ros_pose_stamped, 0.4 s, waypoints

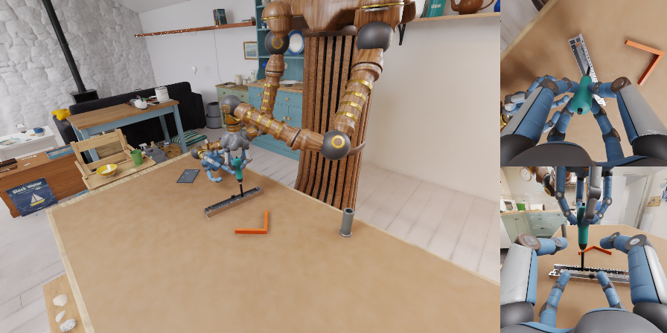R 536 -215 139, 9 100 1, 70 -6 -71, 89, tips 0 -54 179, 55 0 179, 0 55 179, -55 0 179. L 546 -99 208, -8 -9 -99, -19 98 -7, 29, tips 0 23 177, 24 -1 179, 1 -25 179, -24 -1 175. Base. Camera 1161 658 737, -59 -65 -49, -71 70 -7
right_pose: {position: {x: 0.5362, y: -0.2145, z: 0.1390}, orientation: {x: -0.663, y: -0.240, z: -0.299, w: 0.643}}
right_gripper: {position: 0.0893}
right_thumb: {thumb_x: 0.0000, thumb_y: -0.0543, thumb_z: 0.1791}
right_index: {index_x: 0.0546, index_y: 0.0000, index_z: 0.1790}
right_middle: {middle_x: 0.0000, middle_y: 0.0546, middle_z: 0.1791}
right_ring: {ring_x: -0.0550, ring_y: -0.0004, ring_z: 0.1787}
left_pose: {position: {x: 0.5459, y: -0.0987, z: 0.2076}, orientation: {x: 0.095, y: -0.994, z: 0.040, w: 0.042}}
left_gripper: {position: 0.0290}
left_thumb: {thumb_x: 0.0000, thumb_y: 0.0232, thumb_z: 0.1769}
left_index: {index_x: 0.0244, index_y: -0.0006, index_z: 0.1790}
left_middle: {middle_x: 0.0012, middle_y: -0.0254, middle_z: 0.1789}
left_ring: {ring_x: -0.0241, ring_y: -0.0008, ring_z: 0.1755}
base: {forward: 0.0000, left: 0.0000, turn_left: 0.000}

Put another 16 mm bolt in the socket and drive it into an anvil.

right_pose: {position: {x: 0.5363, y: -0.2145, z: 0.1389}, orientation: {x: -0.663, y: -0.239, z: -0.299, w: 0.643}}
right_gripper: {position: 0.0894}
right_thumb: {thumb_x: 0.0000, thumb_y: -0.0544, thumb_z: 0.1791}
right_index: {index_x: 0.0540, index_y: 0.0000, index_z: 0.1788}
right_middle: {middle_x: 0.0000, middle_y: 0.0540, middle_z: 0.1790}
right_ring: {ring_x: -0.0551, ring_y: -0.0004, ring_z: 0.1787}
left_pose: {position: {x: 0.5461, y: -0.0991, z: 0.2055}, orientation: {x: 0.095, y: -0.994, z: 0.042, w: 0.041}}
left_gripper: {position: 0.0139}
left_thumb: {thumb_x: 0.0000, thumb_y: -0.0048, thumb_z: 0.1589}
left_index: {index_x: -0.0161, index_y: -0.0014, index_z: 0.1516}
left_middle: {middle_x: -0.0003, middle_y: 0.0195, middle_z: 0.1467}
left_ring: {ring_x: 0.0183, ring_y: 0.0002, ring_z: 0.1420}
